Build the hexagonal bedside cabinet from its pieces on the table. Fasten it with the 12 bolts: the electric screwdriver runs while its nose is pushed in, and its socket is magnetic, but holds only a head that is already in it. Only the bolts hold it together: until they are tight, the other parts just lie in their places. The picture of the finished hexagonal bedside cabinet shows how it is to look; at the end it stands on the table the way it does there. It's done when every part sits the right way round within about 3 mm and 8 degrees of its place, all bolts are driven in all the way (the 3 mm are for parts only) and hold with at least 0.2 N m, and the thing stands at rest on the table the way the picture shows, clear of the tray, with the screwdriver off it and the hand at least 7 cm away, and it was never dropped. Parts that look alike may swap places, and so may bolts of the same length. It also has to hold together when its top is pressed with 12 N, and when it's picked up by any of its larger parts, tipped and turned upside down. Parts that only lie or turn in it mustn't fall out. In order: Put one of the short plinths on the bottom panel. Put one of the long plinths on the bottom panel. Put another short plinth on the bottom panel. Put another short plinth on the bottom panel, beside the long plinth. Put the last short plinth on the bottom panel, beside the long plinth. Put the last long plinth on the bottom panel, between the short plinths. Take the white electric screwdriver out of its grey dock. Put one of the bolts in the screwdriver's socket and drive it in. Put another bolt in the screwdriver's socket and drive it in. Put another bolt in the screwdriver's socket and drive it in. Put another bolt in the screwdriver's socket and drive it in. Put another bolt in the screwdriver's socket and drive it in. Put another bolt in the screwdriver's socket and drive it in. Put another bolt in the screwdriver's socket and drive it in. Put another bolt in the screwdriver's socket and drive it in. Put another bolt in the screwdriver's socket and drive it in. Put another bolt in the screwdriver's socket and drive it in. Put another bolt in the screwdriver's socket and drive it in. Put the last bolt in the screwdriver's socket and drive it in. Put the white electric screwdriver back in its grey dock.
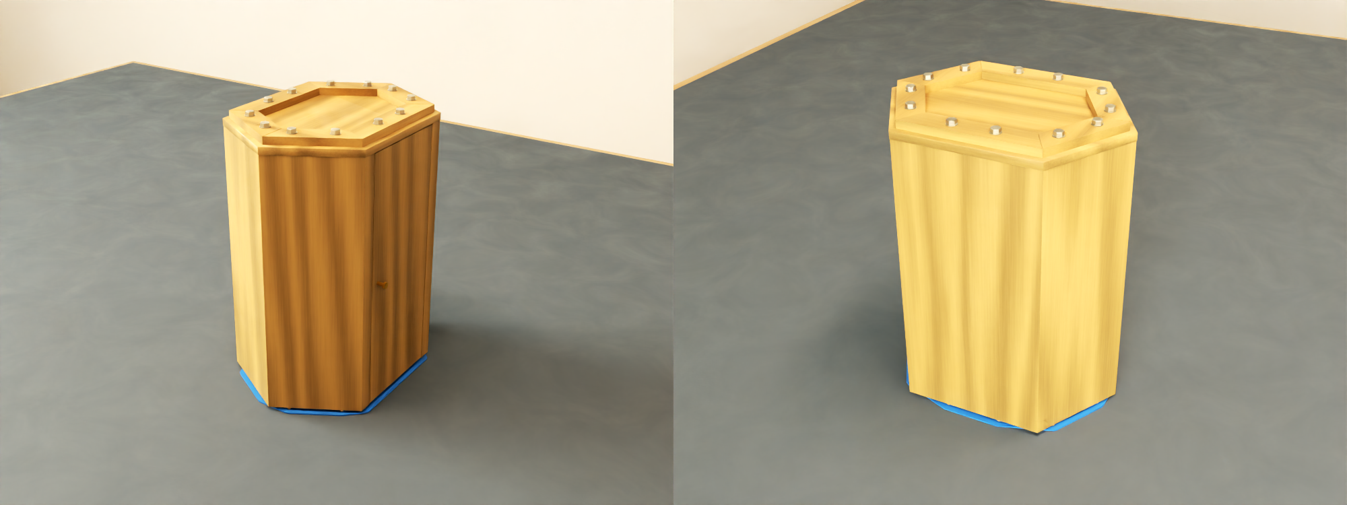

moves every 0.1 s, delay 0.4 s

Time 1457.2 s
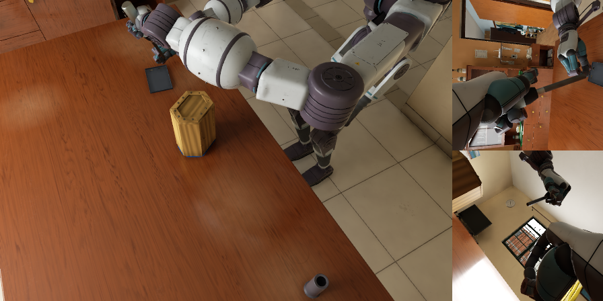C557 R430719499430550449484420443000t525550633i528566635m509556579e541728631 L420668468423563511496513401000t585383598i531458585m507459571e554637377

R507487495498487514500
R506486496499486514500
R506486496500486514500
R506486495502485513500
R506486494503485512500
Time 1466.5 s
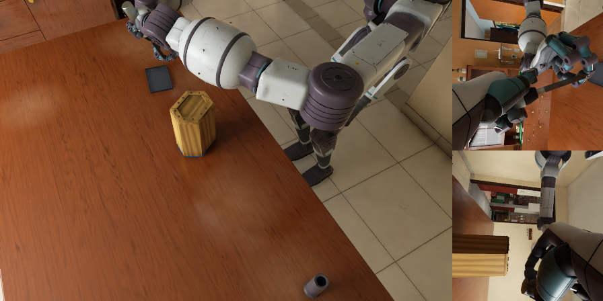C557 R445694472487534407590464474000t524550633i528566635m509556579e491689617 L420668468423563511496513401000t585383598i531458585m507459571e554637377

hold
R500499501499497500500
R499499501497492499500
R498499500496490498500
R498500498497492499500
R498499498498493499500
R499499499498493499500
R500499499498494499500
R500499499499495499500
R501499500
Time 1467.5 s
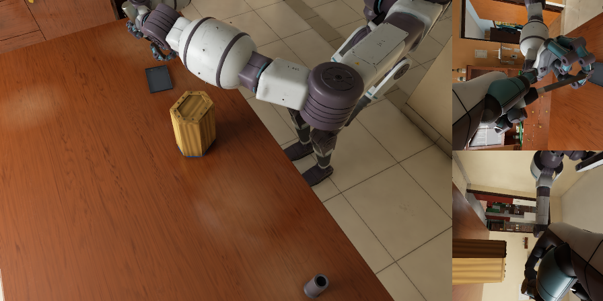C557 R445694472498531405591462486000t524550633i528566635m509556579e489691612 L420668468423563511496513401000t585383598i531458585m507459571e554637377

R500499501500498500500
R501499501500500500500
R500499501501503501500
R500499500502506501500
R500499500502508501500
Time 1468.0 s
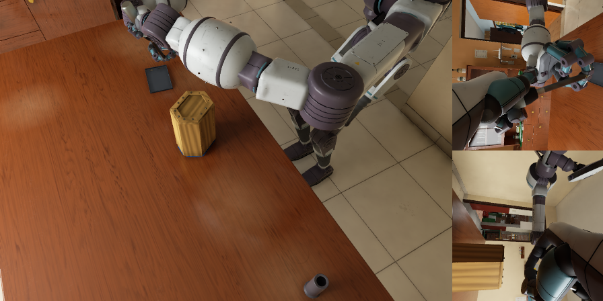C557 R445694471508528404591460496000t524550633i528566635m509556579e487693606 L420668468423563511496513401000t585383598i531458585m507459571e554637377

R502499500502509501500
R502499500503509502500
R502499500503508502500
R502499501502508501500i500498499
R501499502502507501500
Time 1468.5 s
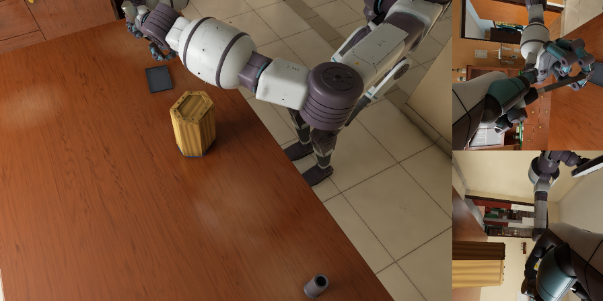C557 R445694471501530405591461489000t524550633i528566635m509556579e488692609 L420668468423563511496513401000t585383598i531458585m507459571e554637377

R500499501502505501500t501505497
R499499500501503501500
R499500498
hold
R500500500500499500500
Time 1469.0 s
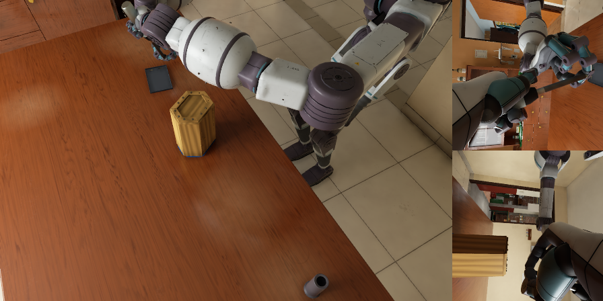C557 R445694471487534407590464474000t524551633i528566635m509556579e491689617 L420668468423563511496513401000t585383598i531458585m507459571e554637377

R501500501
R501501500500499499500
R501501500
R501502500
hold
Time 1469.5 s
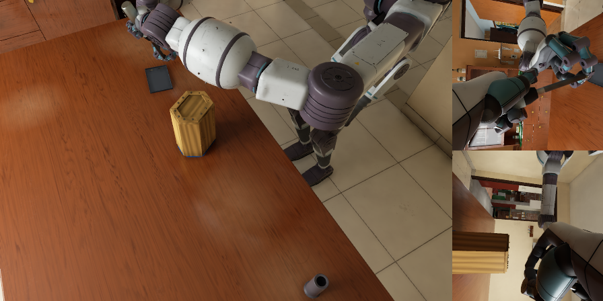C557 R445694471485535408589465472000t524551633i528566635m509556579e491689618 L420668468423563511496513401000t585383598i531458585m507459571e554637377

hold
hold
hold
hold
hold
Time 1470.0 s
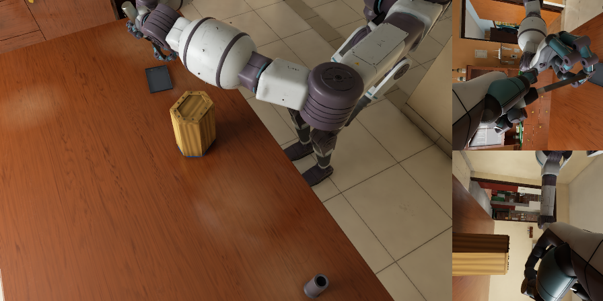C557 R445694471485535407589464472000t524551633i528566635m509556579e491689618 L420668468423563511496513401000t585383598i531458585m507459571e554637377

hold
R501500501
R501501501
R501502500
R501502500
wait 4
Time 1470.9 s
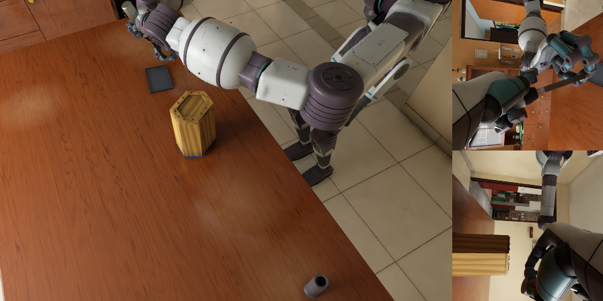C557 R445695472485535407589464472000t524551633i528566635m509556579e491689618 L420668468423563511496513401000t585383598i531458585m507459571e554637377

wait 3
Ri501497498
hold
R501501500
R501503501i500497499
R501504502
R501503503499499500500
R502501504499497500500
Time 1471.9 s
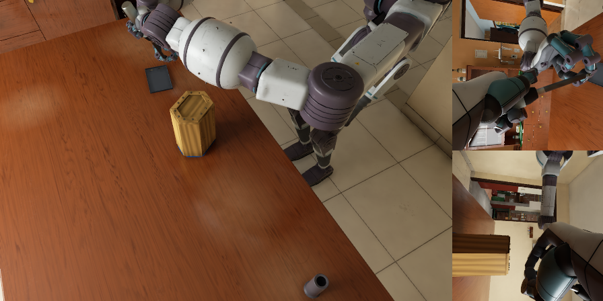C557 R445695472485535408589464472000t524551633i528566635m509556579e492689618 L420668468423563511496513401000t585383598i531458585m507459571e554637377

R502499506499496500500
R502497509498495500500
R501496509498495499500
R500496506499496499500
R500497502
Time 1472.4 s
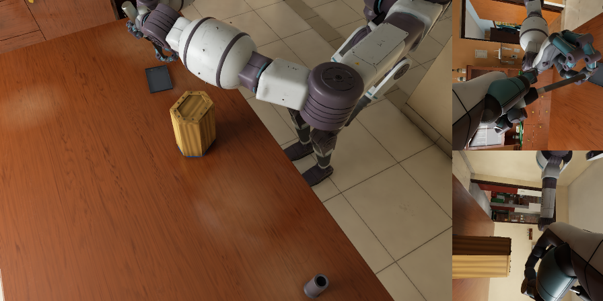C557 R446696473488534407590464475000t524551633i528566635m509556579e492690618 L420668468423563511496513401000t585383598i531458585m507459571e554637377

R501499501500499500500
hold
R500499500
hold
hold
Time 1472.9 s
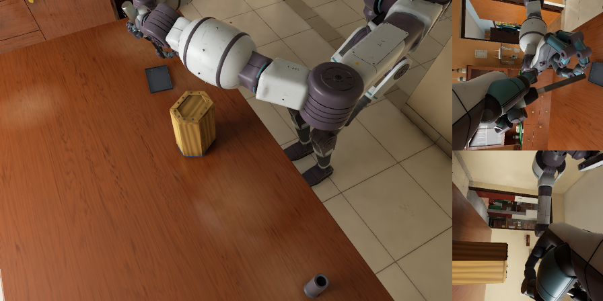C557 R447695476494532406591463481000t524551633i528566635m509556579e492690618 L420668468423563511496513401000t585383598i531458585m507459571e554637377

hold
R500500500
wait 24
R500499503
R500499505
R500498509
R500499511502500499500
R497502514504502498500
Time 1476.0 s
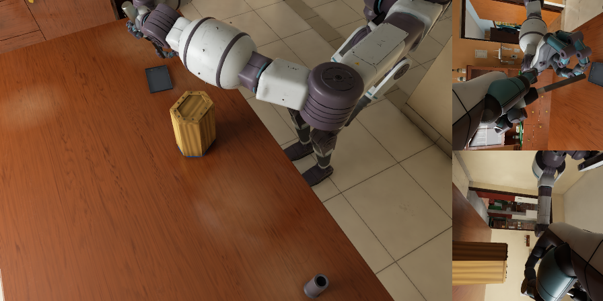C557 R447694476494532406591463481000t524551633i528566635m509556579e492690618 L420668468423563511496513401000t585383598i531458585m507459571e554637377

R495507516507504497500
R491513517511505496500
R489517516514506495500
R487521515516508494500
R487522515517509494500
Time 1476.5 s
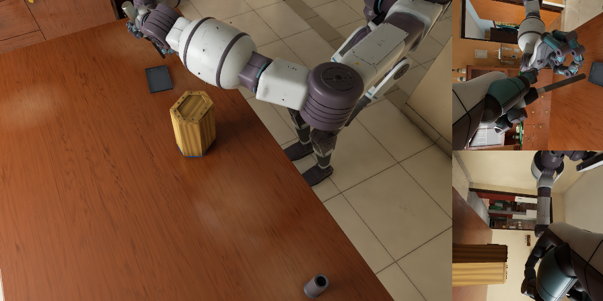C557 R446694481493535407590462479000t524551633i528566635m509556579e493688621 L420668468423563511496513401000t585383598i531458585m507459571e554637377

R487523516518509494500
R488523516518508494500
R487524515518508493500
R486525514518509493500i501496498
R486525513518509494500
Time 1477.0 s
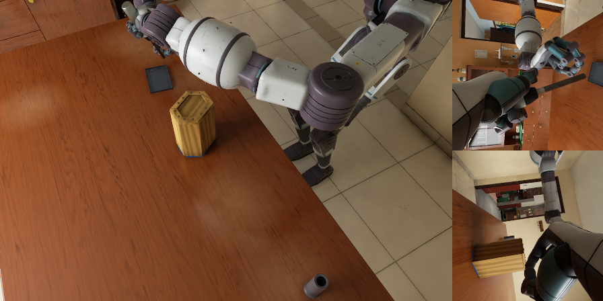C557 R440705489487557419583462460000t524551633i528566635m509556579e494681627 L420668468423563511496513401000t585383598i531458585m507459571e554637377

R487526513518509494500
R488526513518509494500
R488526512518509494500
R487526512517508494500
R486526511517508494500
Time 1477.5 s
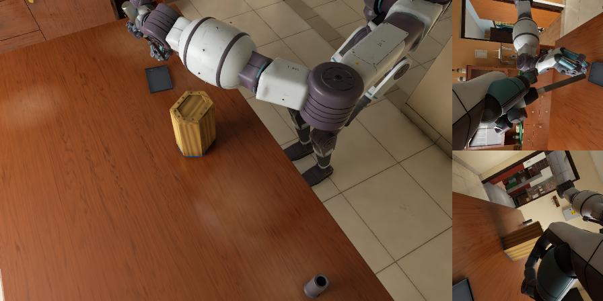C557 R433719498485581443571469437000t524551633i528566635m509556579e491675627 L420668468423563511496513401000t585383598i531458585m507459571e554637377

R486526511517509494500
R488526509517508494500
R491523508514507495500
R493519504511505497500
R496514503507503498500
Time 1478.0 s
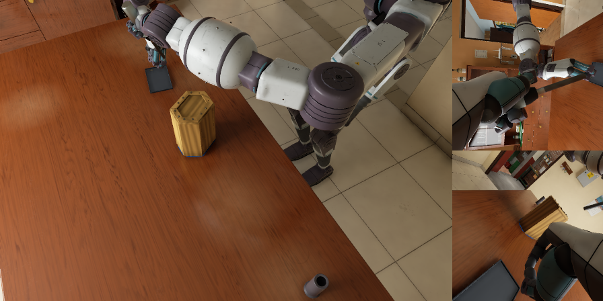C557 R426733505488595472558484420000t524551633i528566635m509556579e487672622 L420668468423563511496513401000t585383598i531458585m507459571e554637377

R499509500
R500504500501501500500
hold
hold
hold
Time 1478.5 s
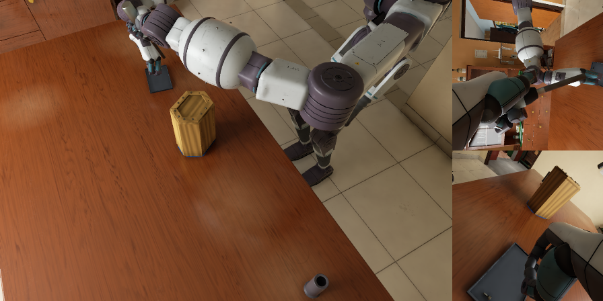C557 R422745510495600495548498412000t524551633i528566635m509556579e483673614 L420668468423563511496513401000t585383598i531458585m507459571e554637377

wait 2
R500501501
R501505502501500499500e498498499
R503511502501500497500
R504516502502500496500
R504518502501500496500
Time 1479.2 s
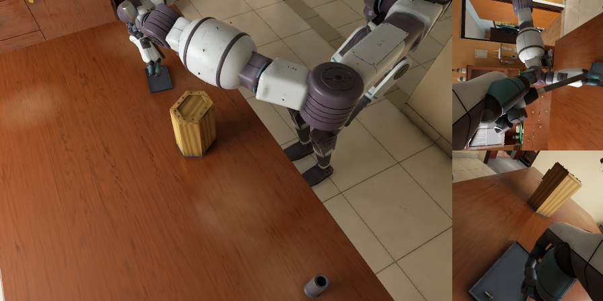C557 R422746510495600496547499412000t524551633i528566635m509556579e483673614 L420668468423563511496513401000t585383598i531458585m507459571e554637377

R503515502501500497500
R502510501
R501506500
R501504500t500503499i500498499
Rt500501500i500499500
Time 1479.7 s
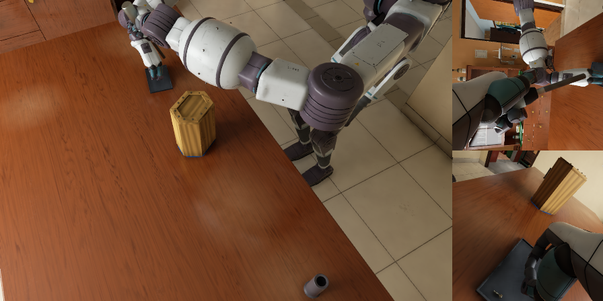C557 R424752511500600498547498412000t524551633i528566635m509556579e482675612 L420668468423563511496513401000t585383598i531458585m507459571e554637377

Rt500499500i500501500
hold
Rt500498500i500502500
Ri500502500
Rt500496500i499505500
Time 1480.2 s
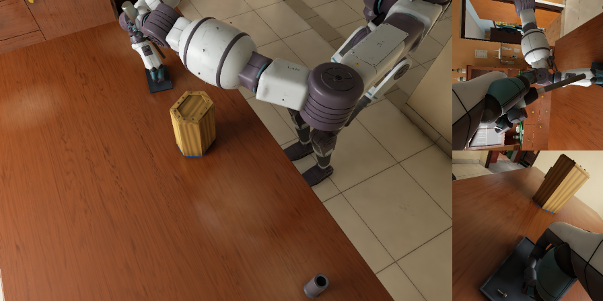C557 R424755511501600498547498412000t524550633i528566635m509556579e482676612 L420668468423563511496513401000t585383598i531458585m507459571e554637377

Ri499505501
hold
Ri500501500
Ri500501500
hold
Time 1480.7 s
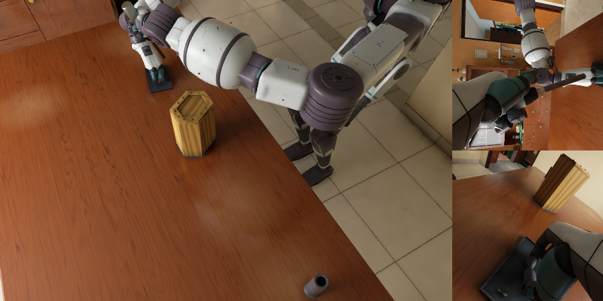C557 R424755511501600498547498412000t524547633i527570635m509556579e482676612 L420668468423563511496513401000t585383598i531458585m507459571e554637377

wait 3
R500498500i500500501
R500494500m499499514
R499490500500500501500t500502499i500498499m499499513
R498487499499500502500t500501500i500499500m500499509
R497484498499500503500m500500503
R496483497499500504500
R497485497499500504500t500499500
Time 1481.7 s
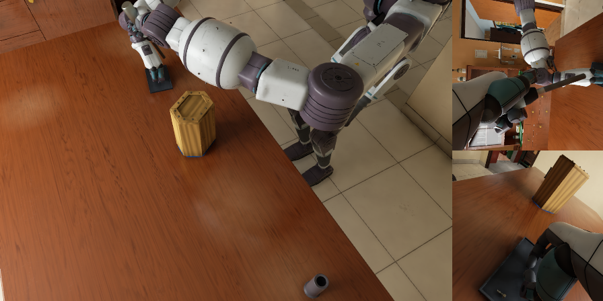C557 R424753511501600498547498412000t524545633i527572636m508554587e482676612 L420668468423563511496513401000t585383598i531458585m507459571e554637377

R498489499
hold
hold
hold
hold
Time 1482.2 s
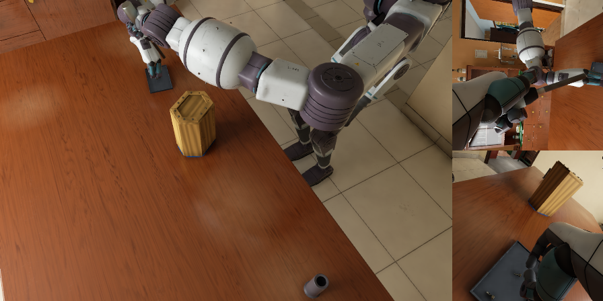C557 R422746510495600497547500412000t524546633i527571636m508554593e482673614 L420668468423563511496513401000t585383598i531458585m507459571e554637377

R500500500
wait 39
R501501500500499500500
R501504501500496499500
R502508502500493498500
R504513503501490497500
R505516503502489497500
